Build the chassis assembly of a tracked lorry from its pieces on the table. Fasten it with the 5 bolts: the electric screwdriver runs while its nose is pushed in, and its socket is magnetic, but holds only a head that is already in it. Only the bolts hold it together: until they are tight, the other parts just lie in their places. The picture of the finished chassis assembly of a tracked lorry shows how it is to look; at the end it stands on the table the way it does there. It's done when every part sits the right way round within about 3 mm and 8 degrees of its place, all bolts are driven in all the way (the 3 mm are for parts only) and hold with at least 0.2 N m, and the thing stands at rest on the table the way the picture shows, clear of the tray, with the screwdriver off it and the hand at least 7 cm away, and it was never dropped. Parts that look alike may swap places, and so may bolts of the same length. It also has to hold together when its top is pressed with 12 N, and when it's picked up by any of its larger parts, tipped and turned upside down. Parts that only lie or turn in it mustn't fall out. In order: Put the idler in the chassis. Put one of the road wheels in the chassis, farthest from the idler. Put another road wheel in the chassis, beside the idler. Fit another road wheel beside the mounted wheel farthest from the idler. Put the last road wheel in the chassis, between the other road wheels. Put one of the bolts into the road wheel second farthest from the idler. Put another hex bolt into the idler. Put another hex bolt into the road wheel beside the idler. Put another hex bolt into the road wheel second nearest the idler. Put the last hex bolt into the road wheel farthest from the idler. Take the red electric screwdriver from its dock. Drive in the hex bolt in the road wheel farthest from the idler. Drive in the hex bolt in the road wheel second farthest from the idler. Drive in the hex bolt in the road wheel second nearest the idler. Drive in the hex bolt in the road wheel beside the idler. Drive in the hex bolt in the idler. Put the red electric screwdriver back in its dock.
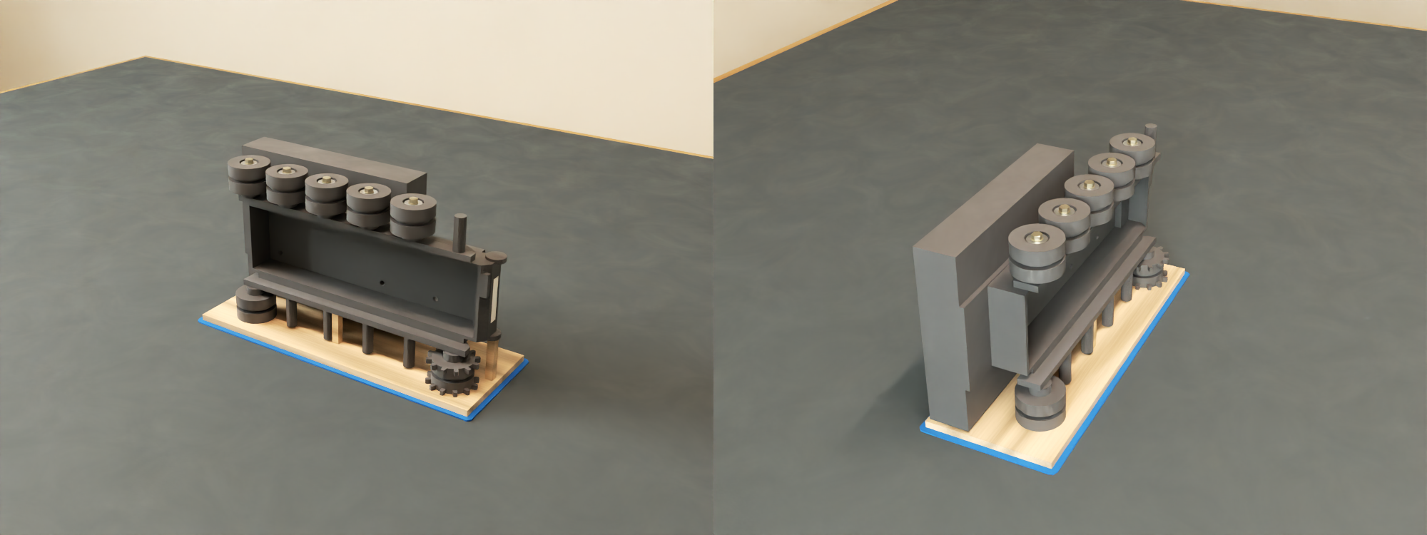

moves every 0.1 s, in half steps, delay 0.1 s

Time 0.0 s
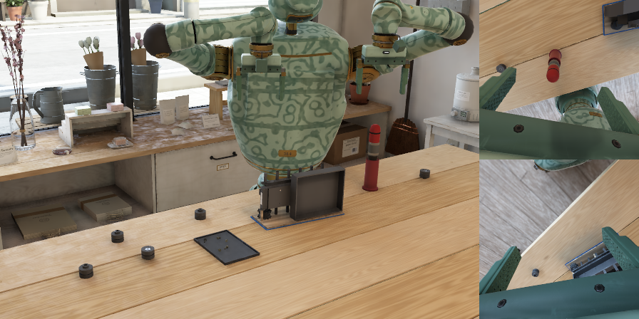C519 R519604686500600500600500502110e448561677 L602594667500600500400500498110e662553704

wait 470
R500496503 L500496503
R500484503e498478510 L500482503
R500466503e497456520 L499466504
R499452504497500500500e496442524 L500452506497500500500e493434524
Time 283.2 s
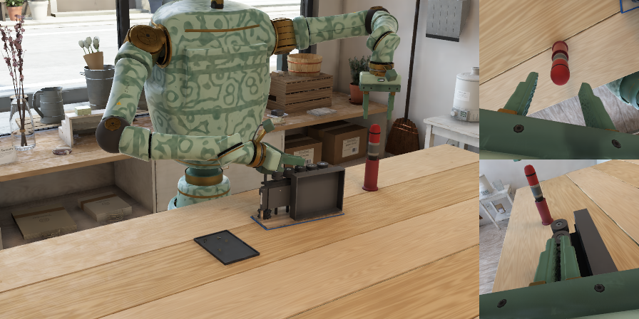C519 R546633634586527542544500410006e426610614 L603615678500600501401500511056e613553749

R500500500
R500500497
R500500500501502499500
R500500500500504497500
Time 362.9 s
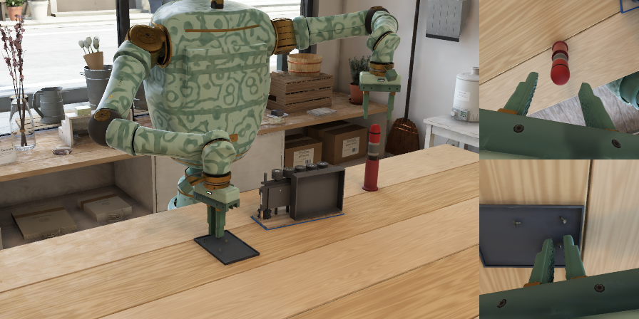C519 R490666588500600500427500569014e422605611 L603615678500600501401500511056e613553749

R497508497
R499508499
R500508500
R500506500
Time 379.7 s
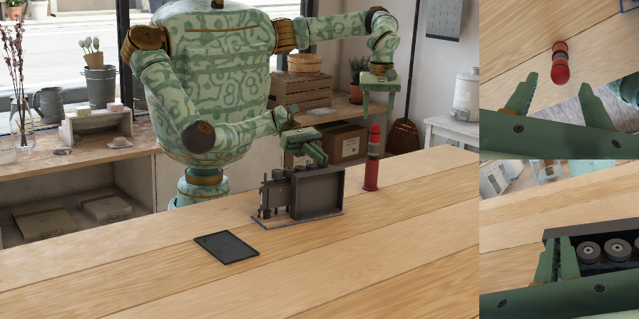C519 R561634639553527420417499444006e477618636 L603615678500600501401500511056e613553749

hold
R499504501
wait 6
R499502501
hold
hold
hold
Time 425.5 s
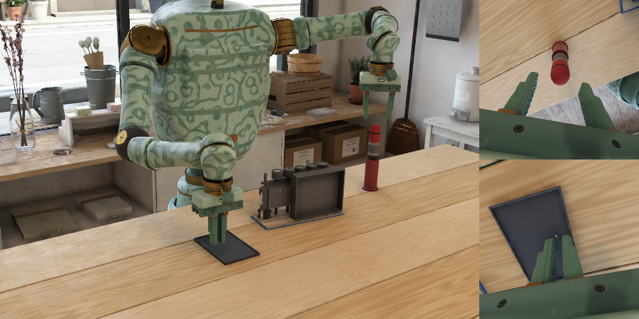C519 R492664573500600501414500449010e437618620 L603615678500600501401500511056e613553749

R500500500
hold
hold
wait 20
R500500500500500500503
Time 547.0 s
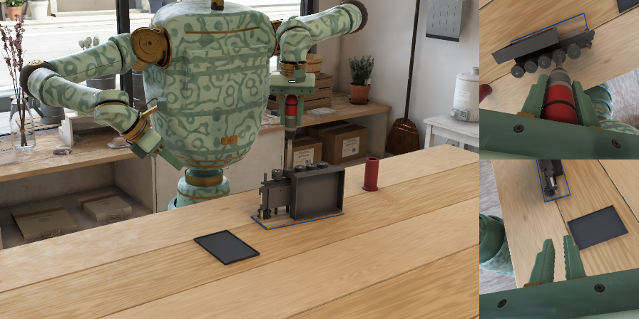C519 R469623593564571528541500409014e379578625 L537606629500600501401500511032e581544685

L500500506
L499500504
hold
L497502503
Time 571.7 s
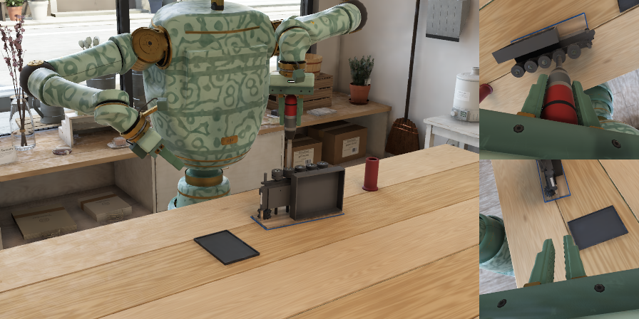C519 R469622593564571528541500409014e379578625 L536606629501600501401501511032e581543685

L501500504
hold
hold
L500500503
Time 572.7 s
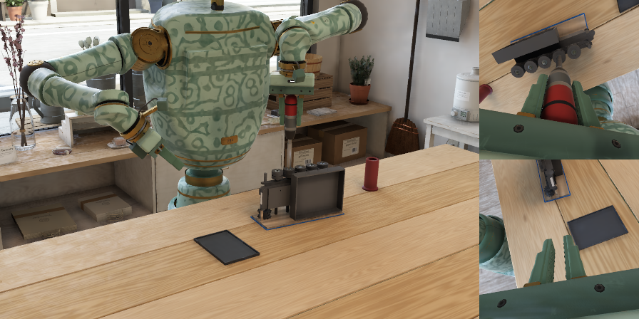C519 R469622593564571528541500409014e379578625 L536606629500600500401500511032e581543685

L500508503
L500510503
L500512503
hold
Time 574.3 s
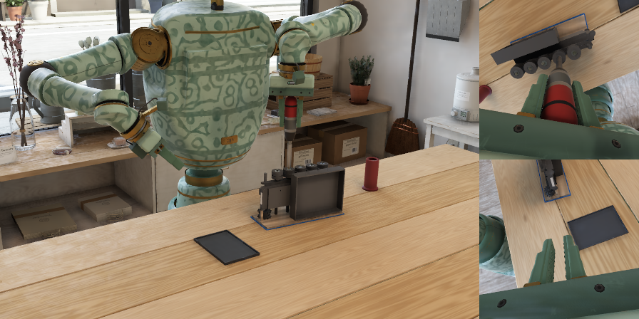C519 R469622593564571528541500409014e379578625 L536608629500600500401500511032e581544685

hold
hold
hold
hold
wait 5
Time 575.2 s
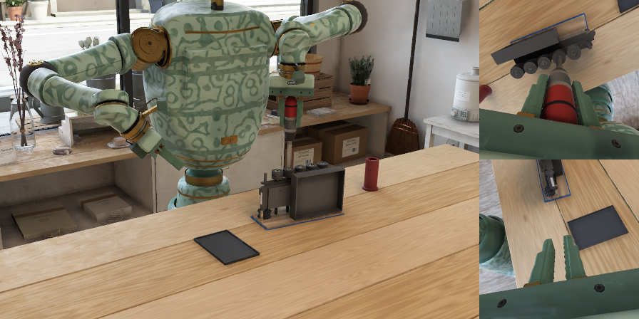C519 R469622593564571528541500409014e379578625 L536608629500600500401500511032e581544685

hold
hold
hold
hold
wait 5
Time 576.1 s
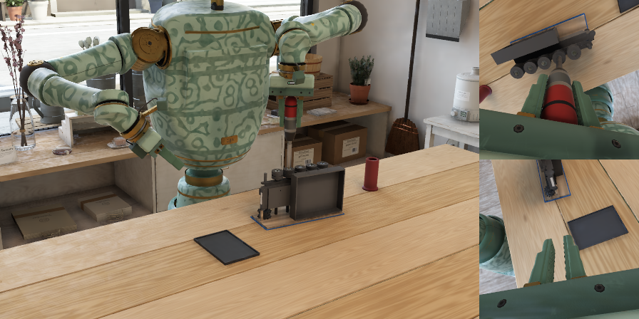C519 R469622593564571528541500409014e379578625 L536608629500600500401500511032e581544685

hold
L501508504
L501506504
L500500503
L500496503
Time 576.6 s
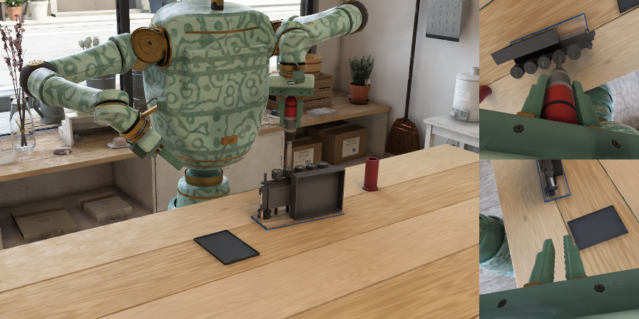C519 R469622593564571528541500409014e379578625 L536607629500600500401500511032e581544685

L500492503
L500488503
L500480500
L500472500
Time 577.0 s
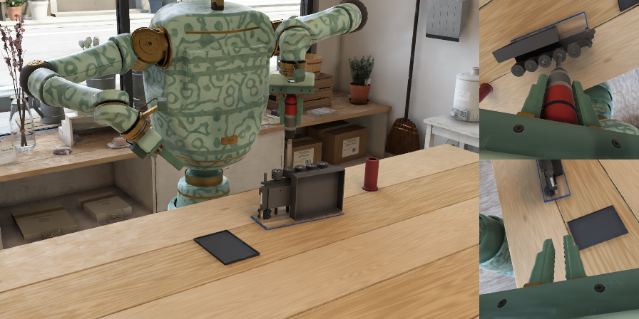C519 R469622593564571528541500409014e379578625 L537605629501600501401500511032e580542685

L499468501
L500470500
L500476500
L501482501
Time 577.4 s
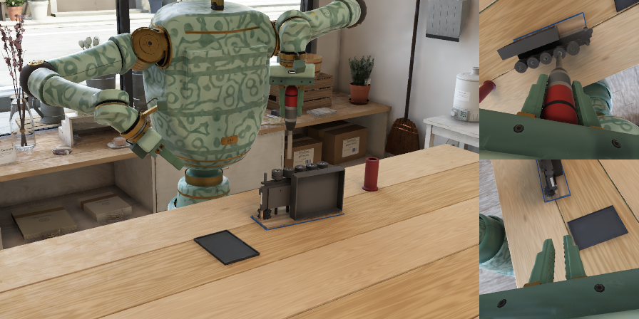C519 R469622593564571528541500409014e379578625 L537600629501600501401500511032e580539686

L500488503
hold
hold
hold
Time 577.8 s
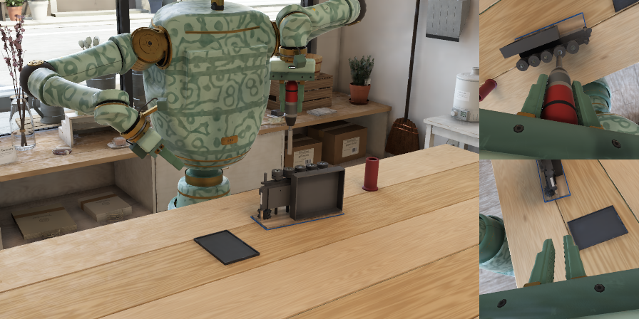C519 R469622593564571528541500409014e379578625 L537598629501600501401500511032e580538687

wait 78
L500506500
L500514500
L499520501500502500500
L499522501
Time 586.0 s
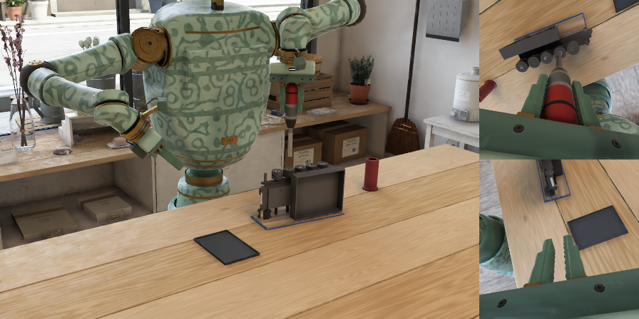C519 R469622593564571528541500409014e379578625 L537600629501600501401500512032e580540686

L499520499
L499514499
L500506500
hold
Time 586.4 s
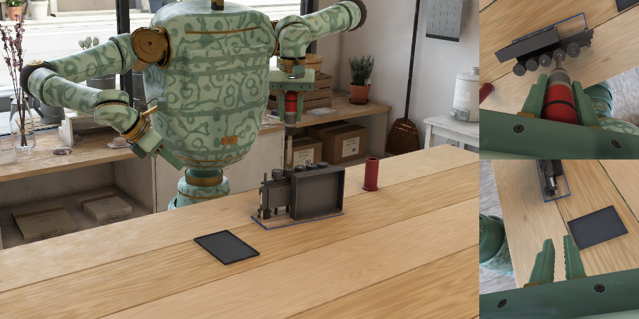C519 R469623593564571528541500409014e379578625 L536604629501600501401500512032e580542685

hold
hold
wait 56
L499502501
L499508501
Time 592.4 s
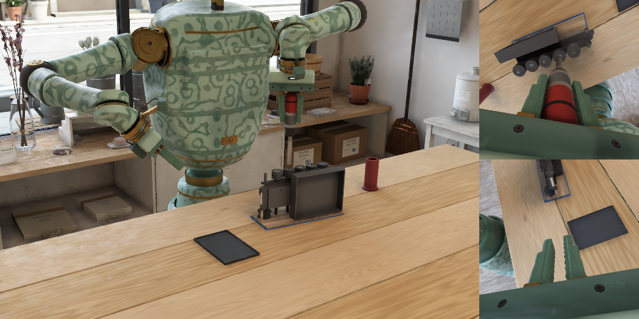C519 R469622593564571528541500409014e379578625 L536605629501600501401500512032e580542685

L499510501
L500508500
L500506500
hold
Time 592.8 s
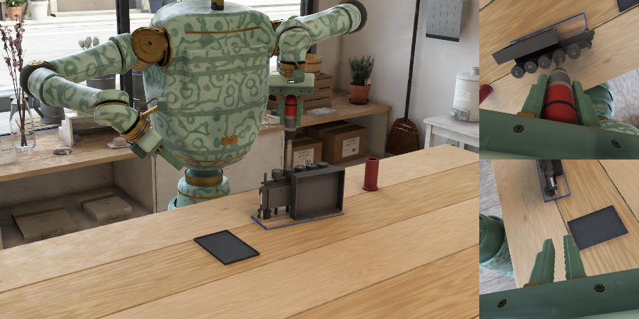C519 R469622593564571528541500409014e379578625 L536607628500600501401500512032e580543685

L500504503
L500502503
hold
L503502503
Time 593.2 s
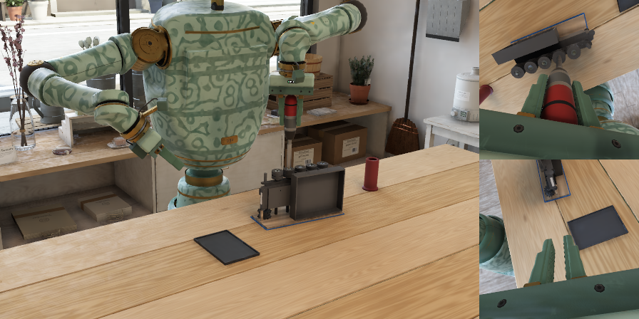C519 R469622593564571528541500409014e379578625 L536607629501600501401501512032e580543685

L503502503
L501502504
hold
L499500504
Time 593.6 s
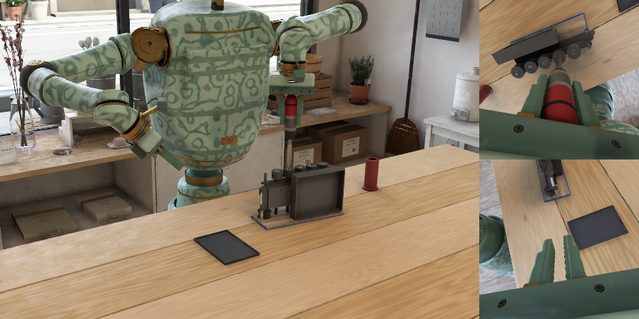C519 R469622593564571528541500409014e379578625 L536607629500600500401500512032e581543685

hold
L499502501
hold
hold
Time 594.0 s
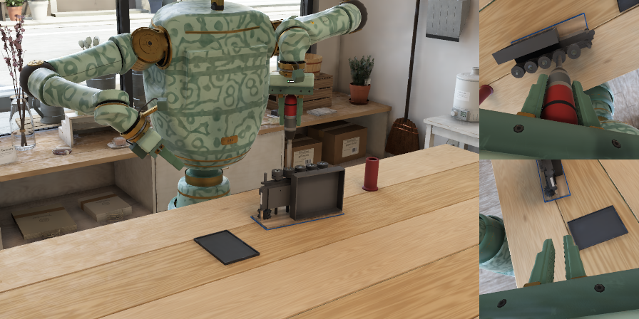C519 R469622593564571528541500409014e379578625 L536607629501600501401501512032e581543685

hold
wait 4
L501500501
L503500503
L504502501
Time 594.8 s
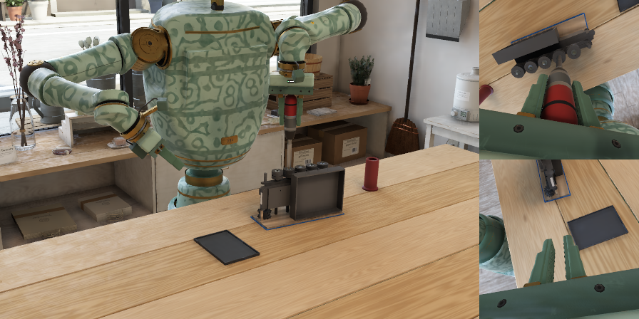C519 R469622593564571528541500409014e379578625 L536607629501600501401501512032e581543685

L503500503
L501500504
hold
L500500506
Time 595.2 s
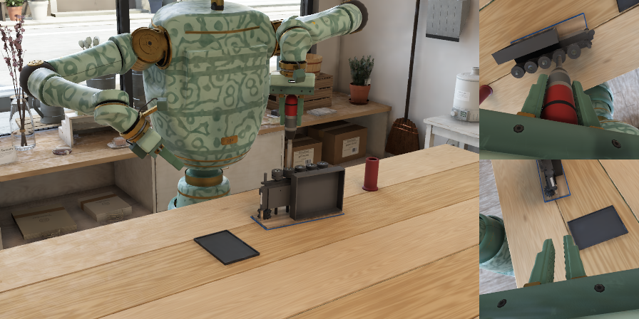C519 R469623593564571528541500409014e379578625 L537606629500600500401500512032e581543686

L499500504
hold
L497502500
hold
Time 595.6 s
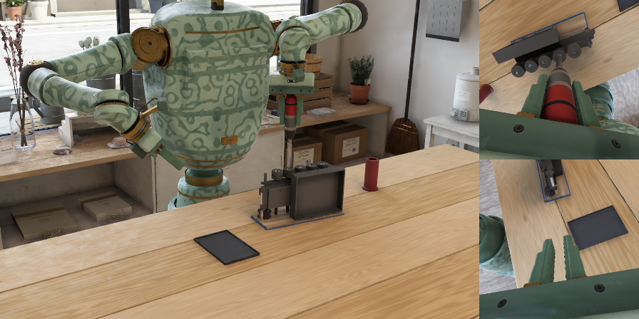C519 R469622593564571528541500409014e379578625 L536606629501600501401501512032e581543685

L499500499
hold
L501500499
hold
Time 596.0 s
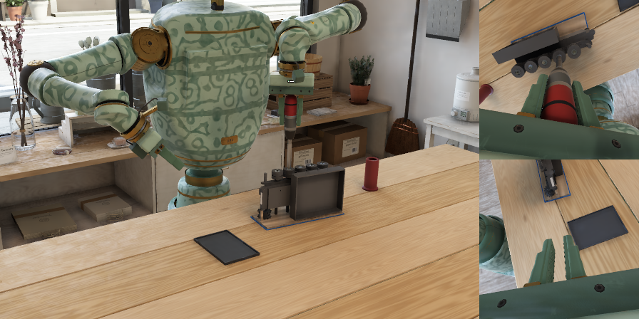C519 R469622593564571528541500409014e379578625 L536606629501600501401501512032e580543685

L501500501
L501500504
hold
hold
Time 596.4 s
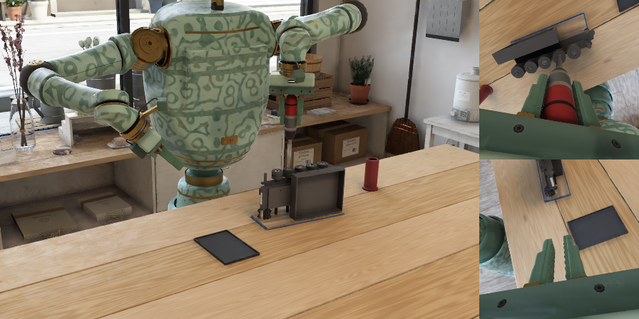C519 R469622593564571528541500409014e379578625 L537606629500600500401500512032e581543685

hold
hold
hold
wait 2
L500502503
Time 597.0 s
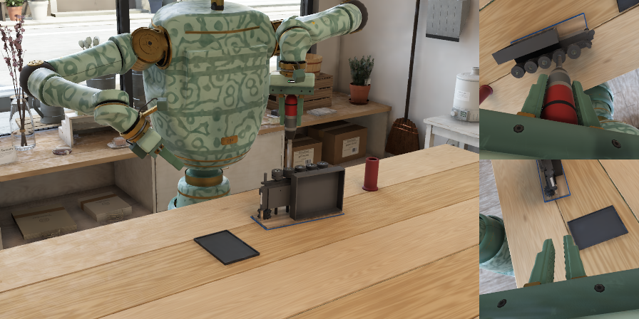C519 R469622593564571528541500409014e379578625 L537606629500600500401500512032e581543685

L500506503
L500510503
L500510503
L500510503
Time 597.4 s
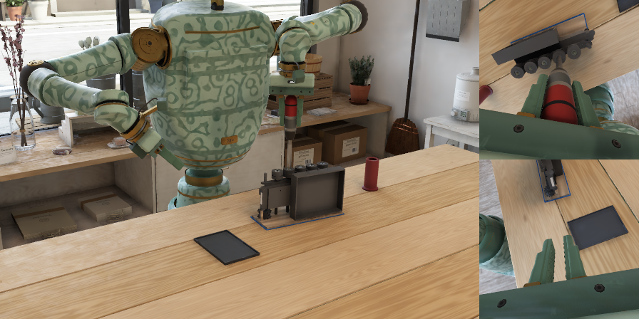C519 R469622593564571528541500409014e379578625 L536607629500600500401500512032e581544685

L500510503
hold
hold
L500510503
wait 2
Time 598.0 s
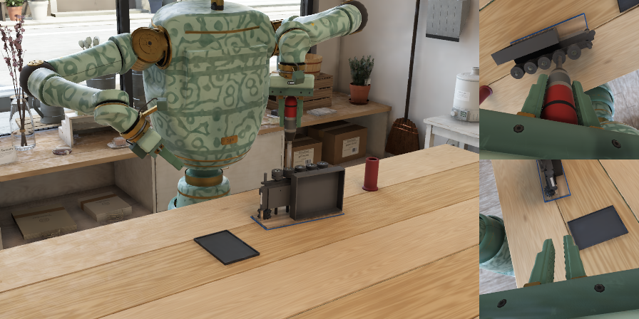C519 R469622593564571528541500409014e379578625 L536608629501600500401501512032e581544685

hold
hold
L501508501
hold
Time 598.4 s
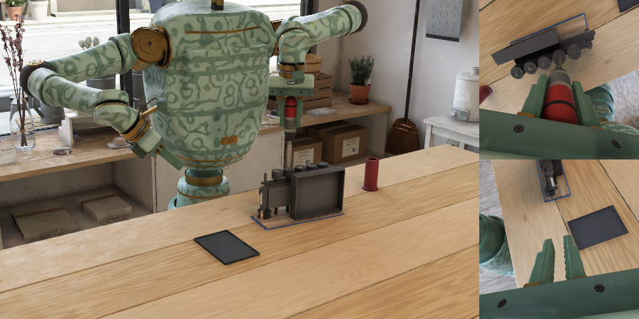C519 R469622593564571528541500409014e379578625 L536608629501600500401501512032e581544685

L500510503
hold
hold
hold
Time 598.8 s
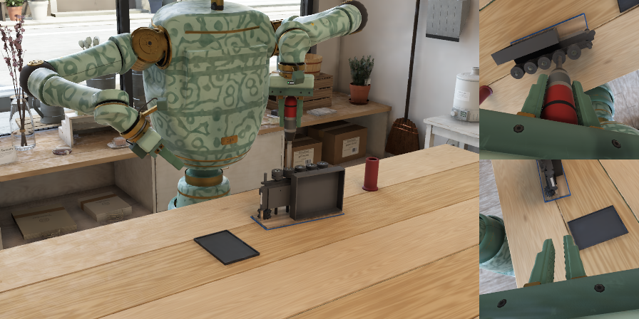C519 R469622593564571528541500409014e379578625 L536608629501600500401501512032e581544685

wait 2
L501508501
hold
L500510503
hold
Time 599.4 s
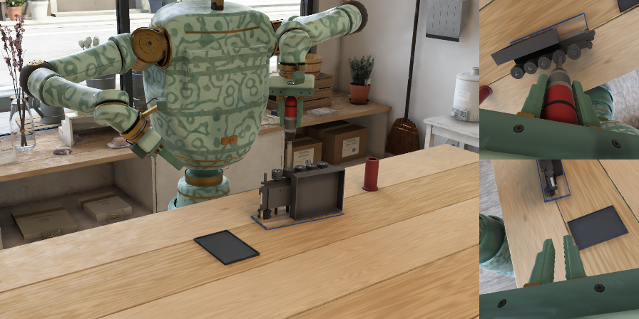C519 R469622593564571528541500409014e379578625 L536608629500600500401500512032e581544685

hold
hold
hold
hold
hold
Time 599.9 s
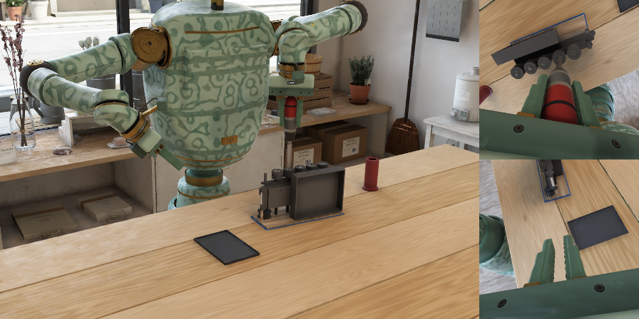C519 R469622593564571528541500409014e379578625 L536608629501600500401501512032e581544685

hold
hold
hold
hold
hold
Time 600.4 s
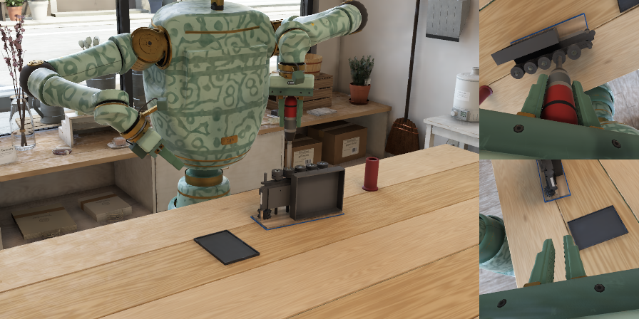C519 R469622593564571528541500409014e379578625 L536608629501600500401501512032e581544685

hold
L501508501
L500506503
L500504503
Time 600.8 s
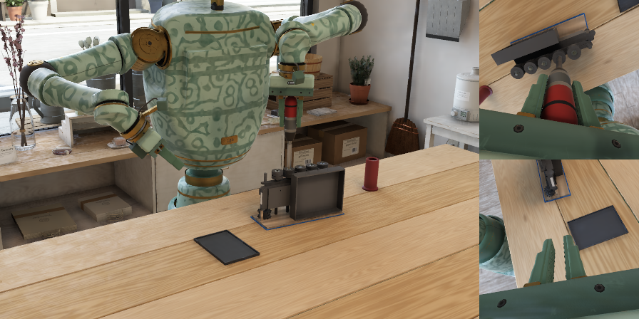C519 R469622593564571528541500409014e379578625 L536608629500600500401500512032e581544685

L500500503
L500496503
L500490503
L500486503
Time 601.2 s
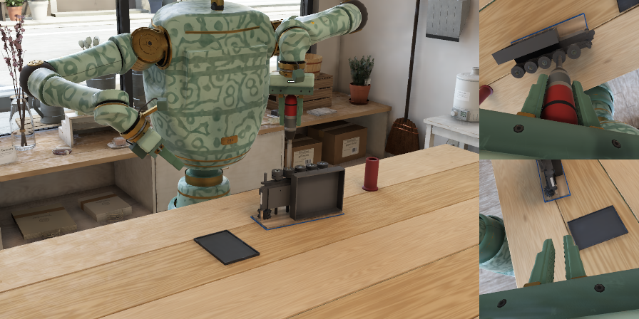C519 R469622593564571528541500409014e379578625 L536606629501600500401501512032e581543685

L499478501
L499474501
L500470500
L500468500
